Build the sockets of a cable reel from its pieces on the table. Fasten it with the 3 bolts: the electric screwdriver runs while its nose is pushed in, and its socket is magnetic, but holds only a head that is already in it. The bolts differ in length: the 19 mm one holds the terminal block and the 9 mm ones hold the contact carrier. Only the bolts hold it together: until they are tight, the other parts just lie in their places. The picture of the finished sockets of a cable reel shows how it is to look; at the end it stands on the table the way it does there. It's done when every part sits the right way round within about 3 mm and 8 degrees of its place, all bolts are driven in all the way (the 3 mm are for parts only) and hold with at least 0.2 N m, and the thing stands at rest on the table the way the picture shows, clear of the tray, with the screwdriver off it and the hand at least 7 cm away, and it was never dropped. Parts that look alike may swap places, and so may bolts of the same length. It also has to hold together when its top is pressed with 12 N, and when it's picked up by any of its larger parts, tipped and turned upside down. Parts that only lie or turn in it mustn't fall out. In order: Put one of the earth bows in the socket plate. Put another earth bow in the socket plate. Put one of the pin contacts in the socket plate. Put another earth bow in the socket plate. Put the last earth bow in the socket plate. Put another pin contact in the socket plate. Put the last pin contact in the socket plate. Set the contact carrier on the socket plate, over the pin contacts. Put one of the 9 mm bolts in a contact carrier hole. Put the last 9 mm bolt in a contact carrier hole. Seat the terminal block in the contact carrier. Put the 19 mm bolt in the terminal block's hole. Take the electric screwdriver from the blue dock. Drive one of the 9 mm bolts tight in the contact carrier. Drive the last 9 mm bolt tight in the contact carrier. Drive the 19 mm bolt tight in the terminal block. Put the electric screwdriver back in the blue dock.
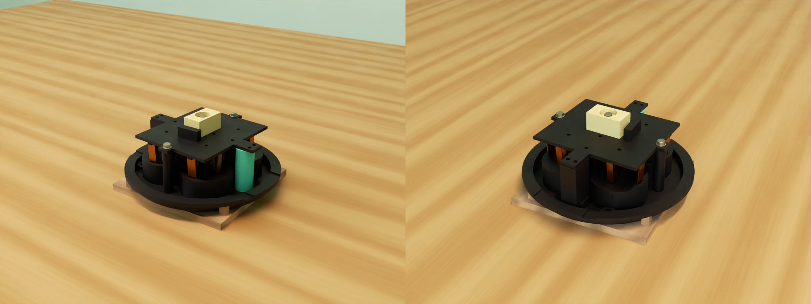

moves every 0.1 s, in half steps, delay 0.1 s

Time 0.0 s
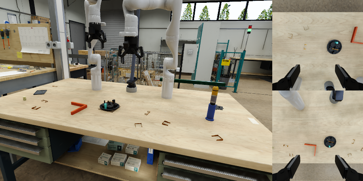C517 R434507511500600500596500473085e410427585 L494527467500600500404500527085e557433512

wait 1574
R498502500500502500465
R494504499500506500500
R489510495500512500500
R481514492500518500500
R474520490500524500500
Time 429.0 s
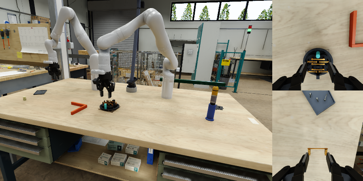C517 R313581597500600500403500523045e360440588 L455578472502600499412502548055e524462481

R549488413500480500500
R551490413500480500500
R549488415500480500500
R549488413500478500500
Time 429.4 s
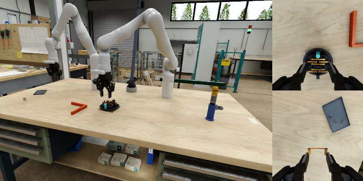C517 R324579579499600500400499508045e369436581 L455578472502600499412502548055e524462481

R549488413500480498500 L500500500500498500508
R549488413500480498500 L500498498500496500500
R550488411498480500500 L501494496502492499500
R551488413498478500500 L502488492505484497500
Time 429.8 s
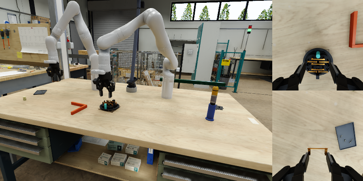C517 R334576560500600501400500493045e377433575 L456578472502600499411502546063e524462481

R553486416498478500500 L504484491507478497500
R555486416496480499500 L507482489509472498500
R557486415496480499500 L507478487511466496500
R559488417494478499500 L507478487513464497500
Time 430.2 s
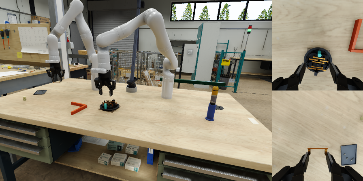C517 R345574543500600499402500478045e384432572 L456574470503600505405502530063e525463480

R559488415492478498500 L507478487513464497500
R562490420493478496500 L507480487513464499500
R564490421491478496500 L505478487512464501500
R567492423491478494500 L506480485512464501500
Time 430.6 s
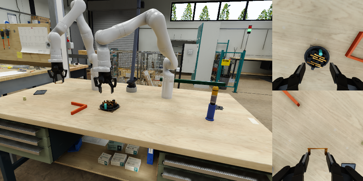C517 R358571525502600495407500463045e388431569 L458570468502599515400502504063e527463478

R567492423489478493500 L504478484512466501500
R569492426487478493500 L505480487512466501500
R570492428485478492500 L506480485512464503500
R572494431486476490500 L505478487511464505500
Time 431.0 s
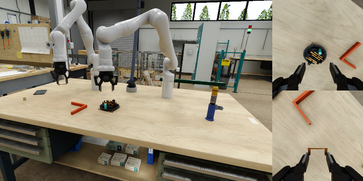C517 R372569510507599488414500449045e390431566 L459566464497597523402502478063e530463476

R574494431486476489500 L503478486511464505500
R578496432484476488500 L505480489511464505500
R581496435483478486500 L505480487511464507500
R581496435483478486500 L503476486511466507500
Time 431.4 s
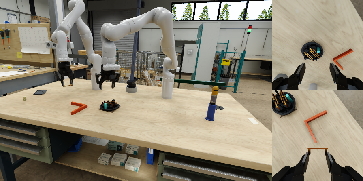C517 R388568495517597480425500434045e388433563 L460561462487595528412501453063e536462475

R579496436483476484500 L504476484511466507500
R582496439484476482500 L506476485510464509500
R585498446482476479500 L508478485510464511500e540474512
R587498446483476477500 L505478487508464510500
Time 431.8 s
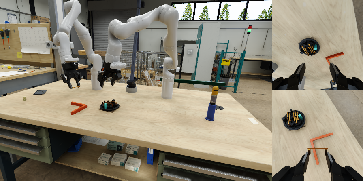C517 R406567482532591474437500422045e382436557 L461556459474592530426501432063e544458475

R586498448485478476500 L505476487508464510500
R588498449485478476500 L506476485506464510500
R590500449485476476500e443554443 L508476485506464510500
R588502449486476474500 L507478487505466512500
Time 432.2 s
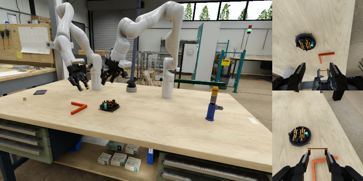C517 R424567472550582472451500413045e371444548 L462551456461588526446501416063e552453478

R586502450488478474500 L506480485505466512500
R577502454491480477500 L496492489504468511500
R567500460492482480500 L489506493502474509500
R553500467494486482500 L484524500501484506500
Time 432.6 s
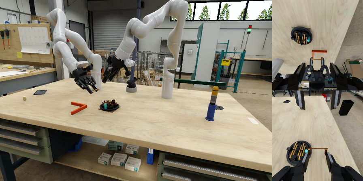C517 R442567462567570475466500406045e362457535 L462549454449584518468500405063e559448483

R541500475495490486500 L479530503
R526498484498492491500 L480528506
R514498491499496496500 L487516503500500500500
R503500495
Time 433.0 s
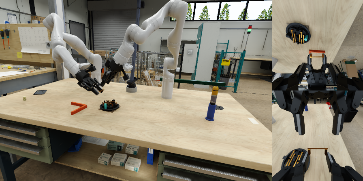C517 R449567457574563479473500404045e358466527 L458554454446583516472500404063e558449481

hold
hold
hold
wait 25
L498506501
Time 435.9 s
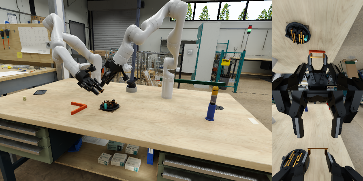C517 R450567457575563479472500404045e358467526 L458554454446583516472500404063e557449481

L491514502
L485526505
L481532504502500500500
L483530504
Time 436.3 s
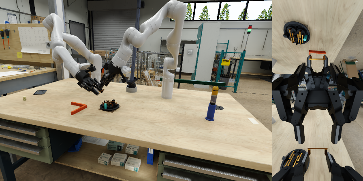C517 R450567457575563479472500404045e358467526 L456558455446583516472501404063e556451480

L487522501
L491508502
hold
L500500500
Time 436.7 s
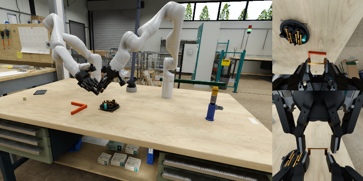C517 R450567457575563479472500404045e358467526 L453562455446583517472501404063e553454477

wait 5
L500500500500500498460
L500500500500500498460
L500500500500500500460
hold
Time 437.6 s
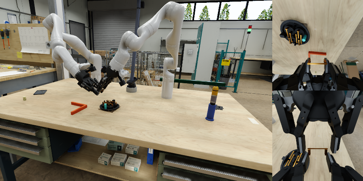C517 R450567457575563479472500404045e358467526 L453562455447583517472502404063e553453477

hold
hold
L500500502500500500460
L500500500500500500490
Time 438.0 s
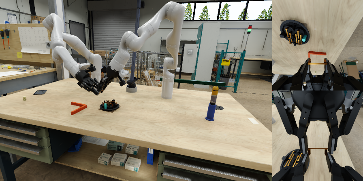C517 R449567457575563478472500404045e358467526 L453562455447583517472502404049e553453477

L500500500500500500490
L498500500500500500490
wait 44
R502500500500498500514
R502500500500498500513
